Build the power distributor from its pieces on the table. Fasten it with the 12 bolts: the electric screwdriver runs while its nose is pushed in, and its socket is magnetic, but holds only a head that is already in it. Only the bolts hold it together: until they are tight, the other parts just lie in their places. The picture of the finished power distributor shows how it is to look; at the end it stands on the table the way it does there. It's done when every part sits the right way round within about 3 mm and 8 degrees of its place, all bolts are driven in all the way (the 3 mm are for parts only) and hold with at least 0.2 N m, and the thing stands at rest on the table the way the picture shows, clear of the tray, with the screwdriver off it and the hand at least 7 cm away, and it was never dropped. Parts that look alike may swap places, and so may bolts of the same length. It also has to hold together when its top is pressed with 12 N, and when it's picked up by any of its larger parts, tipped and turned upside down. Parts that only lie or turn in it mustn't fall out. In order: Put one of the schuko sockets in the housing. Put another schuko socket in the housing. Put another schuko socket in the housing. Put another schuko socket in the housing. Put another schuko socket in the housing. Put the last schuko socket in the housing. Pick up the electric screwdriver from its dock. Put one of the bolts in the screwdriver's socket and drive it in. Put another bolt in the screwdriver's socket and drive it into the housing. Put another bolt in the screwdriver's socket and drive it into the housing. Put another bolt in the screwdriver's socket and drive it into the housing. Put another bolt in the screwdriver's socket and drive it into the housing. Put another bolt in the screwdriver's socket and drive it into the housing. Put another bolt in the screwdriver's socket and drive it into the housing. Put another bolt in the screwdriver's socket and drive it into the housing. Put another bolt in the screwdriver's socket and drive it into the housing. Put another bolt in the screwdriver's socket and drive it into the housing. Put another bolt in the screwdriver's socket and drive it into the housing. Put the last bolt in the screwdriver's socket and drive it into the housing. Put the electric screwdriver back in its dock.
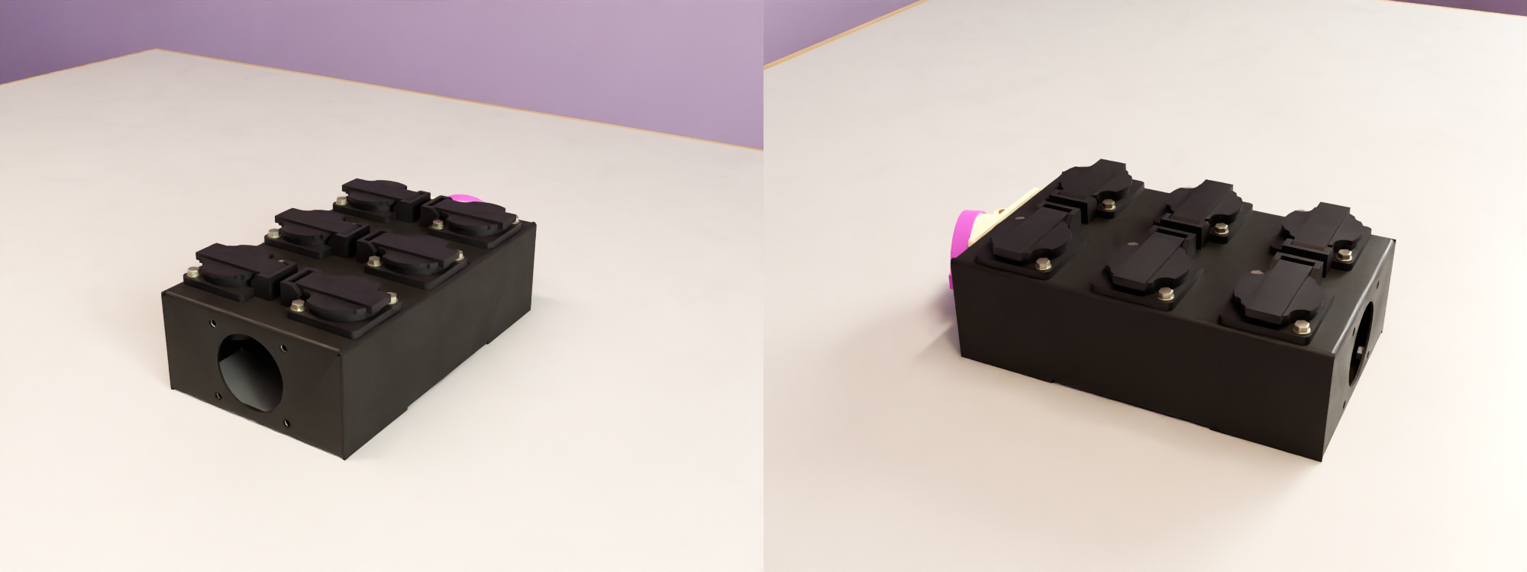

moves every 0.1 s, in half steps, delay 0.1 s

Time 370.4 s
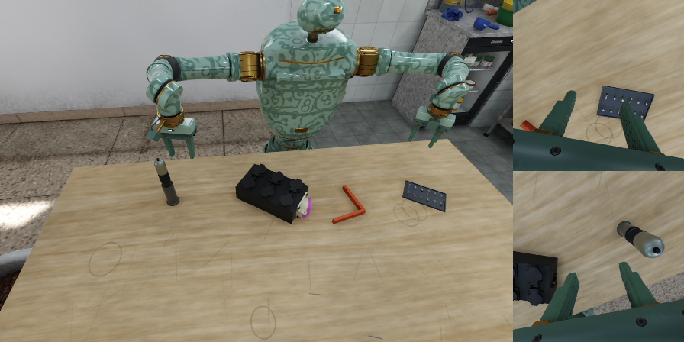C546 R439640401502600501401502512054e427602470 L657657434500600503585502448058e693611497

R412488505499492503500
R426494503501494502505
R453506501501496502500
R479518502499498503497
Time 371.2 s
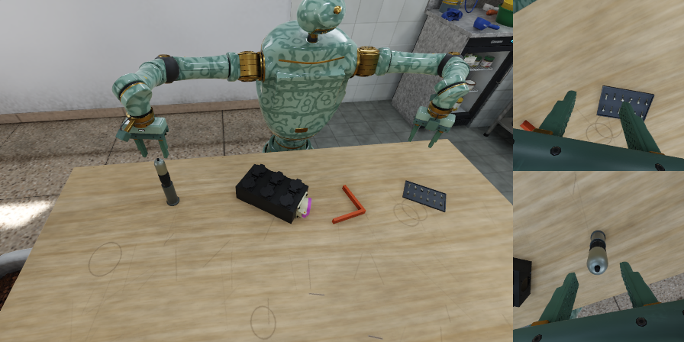C546 R424642402501600501400501507056e425603473 L657657434500600503585502448058e693611497

hold
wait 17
R499506503
R501518502
R501532502
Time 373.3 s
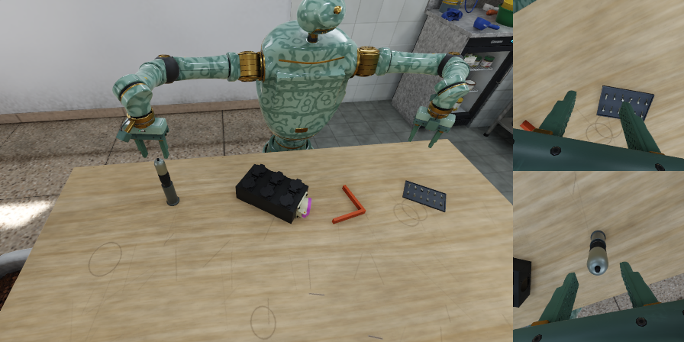C546 R424644402501600501400501507056e425604473 L657657434500600503585502448058e693611497

R501542502
R499548503498500501500
R501548502
R501548502
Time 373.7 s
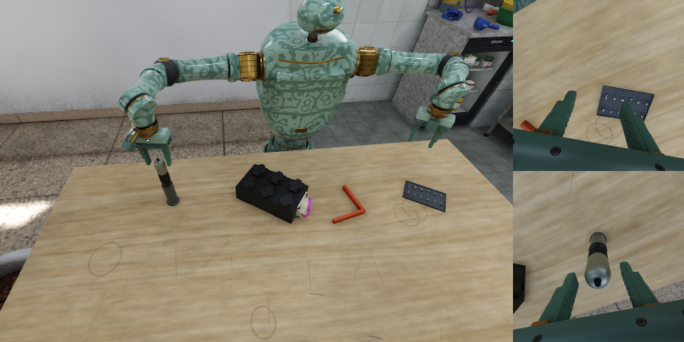C546 R424654402501600501400501506056e424608474 L657657434500600503585502448058e693611497

R501546502
R499540503
R501530502
R500520500
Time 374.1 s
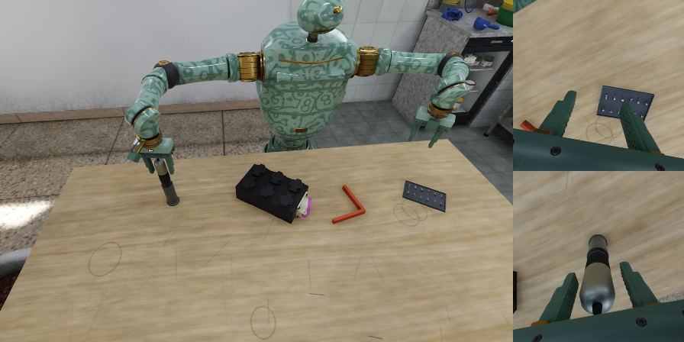C546 R424662402501600501400501507056e423610475 L657657434500600503585502448058e693611497

R500512500
R500506500
hold
hold
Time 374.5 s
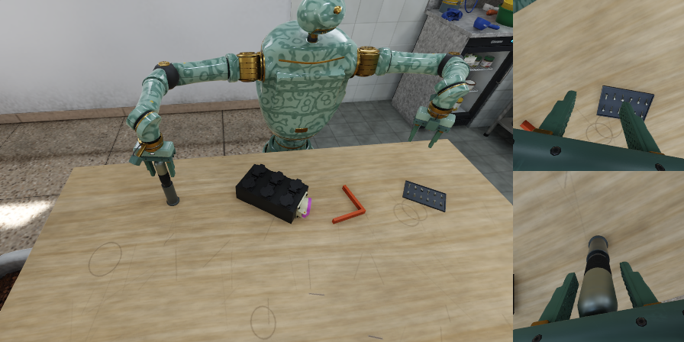C546 R424664402501600501400501506056e423611475 L657657434500600503585502448058e693611497

R501498502500500500460
R501500502500500500460
R498500501500500500460
R498500501500500500490
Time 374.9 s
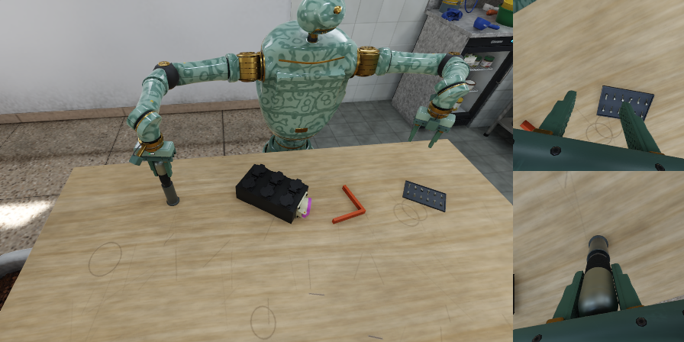C546 R424664402501600501400501506034e423611475 L657657434500600503585502448058e693611497

R498500501500500500490
R498500501500500500490
hold
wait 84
R500496500 L500500500500502500495
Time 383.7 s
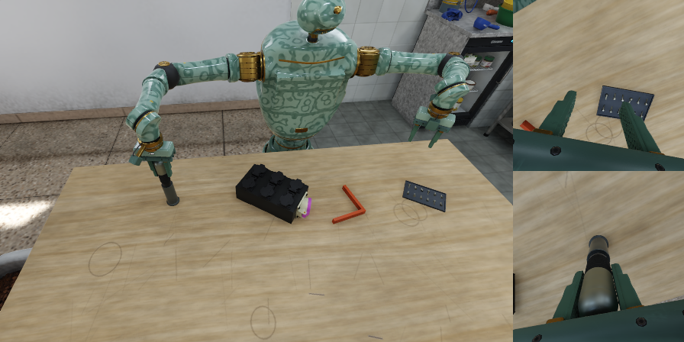C546 R424664402501600501400501506034e423611475 L657657434500600503585502448058e693611497

R500478500 L499502498500512500500
R500454500 L500506494500526500490
R500432500 L502512488500542500500
R503418501 L502518484500554500487
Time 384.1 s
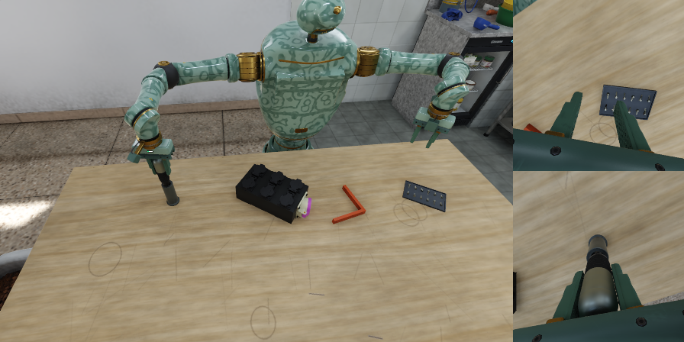C546 R424658402501600501400501507034e424609475 L657658433500600503578502437043e693612496

R502416499e507466491 L501520480500566500500
R503418501 L500522478500572500487
R505418502 L502524478498576501500
R518426502 L502526478498578501500
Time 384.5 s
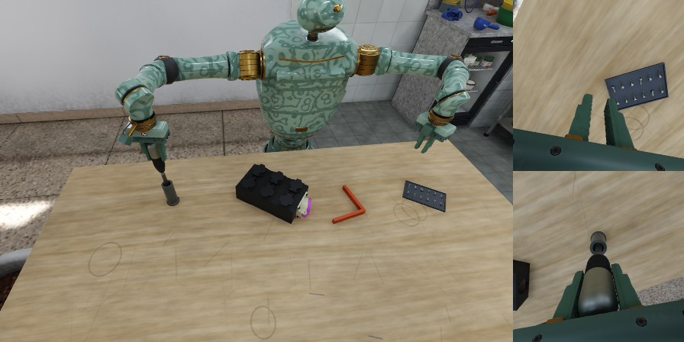C546 R424641402501600501400501506034e425602473 L657663429502600503538502408017e692614492

R546444503 L502524478497578499500
R572466508 L502522478499576498493
R587482509 L502522478500576500500
R592492509 L501524476500576500500
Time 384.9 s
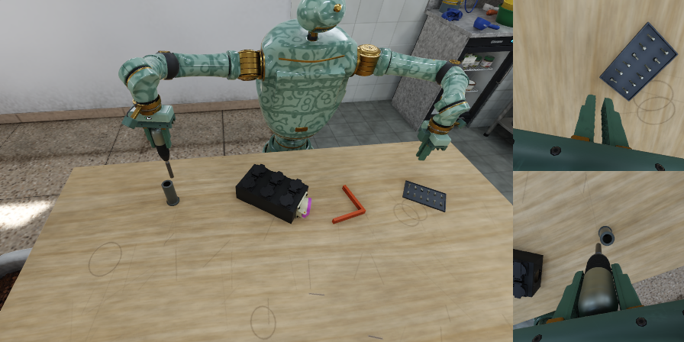C546 R435632403501600500400501507034e427599471 L657668424503600502482502402010e690617488

R594498510 L504524477498578501500
R594500510 L502524478498578501500
R594500510 L502522478498576501500
R596500509e516490476 L500522478499574498500
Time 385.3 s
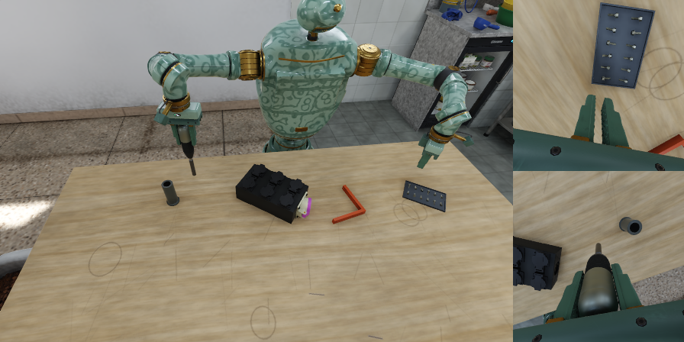C546 R454632405500600501400500507034e428599468 L657674419503600500432502427010e688621484

R596500509 L501520480499570498500e493516483
R594498510 L501520480498564501500
R595494512 L502514482498562501500
R595498512 L500520485500562500500
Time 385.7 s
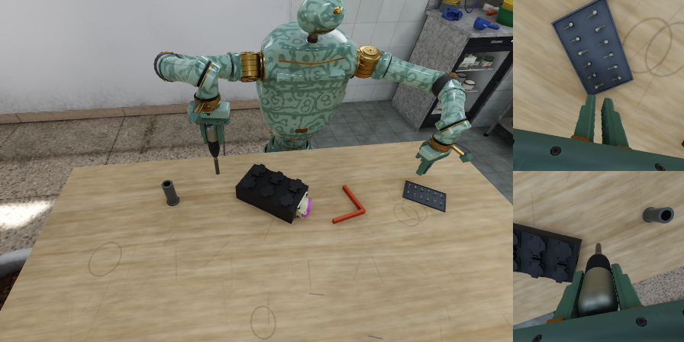C546 R474632407500600501400500507034e433596461 L658678415502600499405502469010e686625481

R594500510 L502520482500562500500
R594500508 L502520482498560501500
R592498511 L500518483498560501500
R595498512 L500518485500558500500
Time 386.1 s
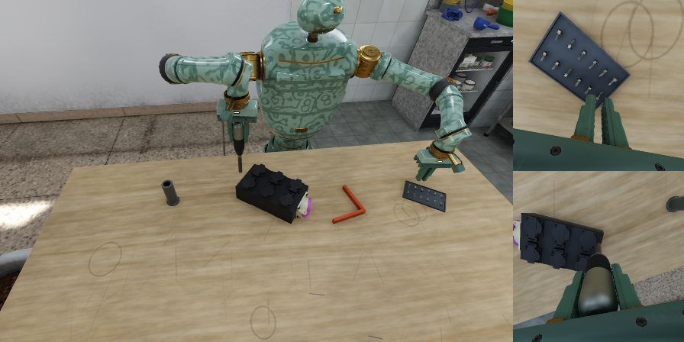C546 R494632408500600501400500507034e441595452 L658682411501600498401502514010e684629478

R596500509 L501524487499550498500
R596500509 L502530488497540499500
R597500511 L500536494498524501500
R595498512 L499538498500512500500
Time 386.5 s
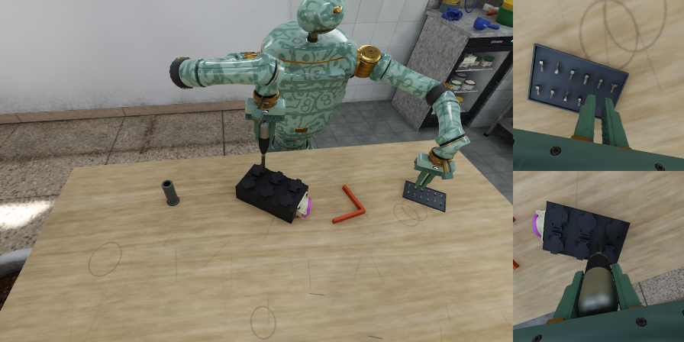C546 R516633411500600501400500507034e454593441 L658689408500600497412502547010e682633476

R594498510 L500536500
R596498509 L500528500
R596498509 L501514502
R594498510
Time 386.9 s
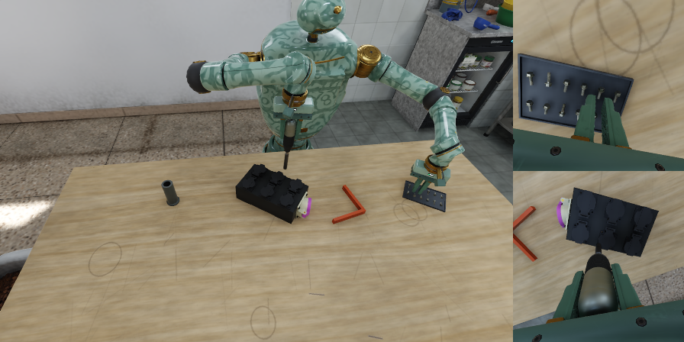C546 R534633412501600501400500506034e470592433 L658695408501600498413502549010e681636476

R594500510
R594500510
R592498509
R585498509
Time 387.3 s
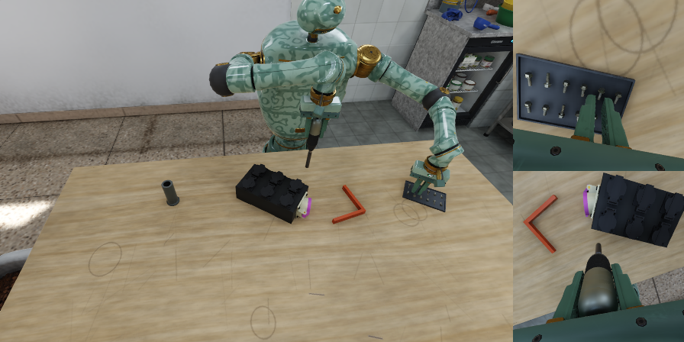C546 R553633414500600501400500506034e487592429 L658695408501600497413502549010e681636476

R568498508
R545498504
R520498503
R505498502499500498500
